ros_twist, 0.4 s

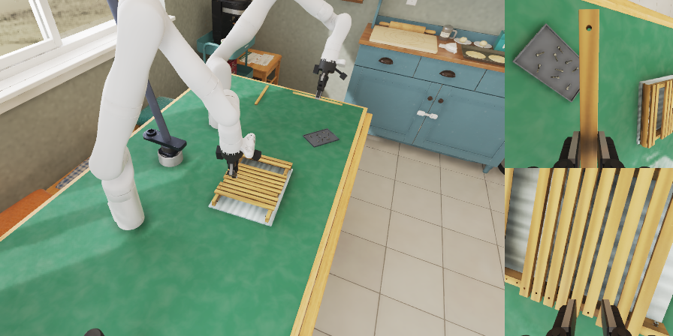R 326 -55 121, -2 23 -97, 31 -92 -23, 24. L 481 499 199, 0 -53 -85, 2 -85 53, 15. Camera 678 -801 889, -26 69 -67, 92 40 5

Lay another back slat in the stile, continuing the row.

right_twist: {linear: {x: 0.031, y: -0.011, z: 0.039}, angular: {x: 0.39, y: -0.14, z: 0.34}}
right_gripper: {position: 0.023}
left_twist: {linear: {x: -0.027, y: -0.217, z: 0.064}, angular: {x: -0.49, y: 0.50, z: 0.59}}
left_gripper: {position: 0.012}
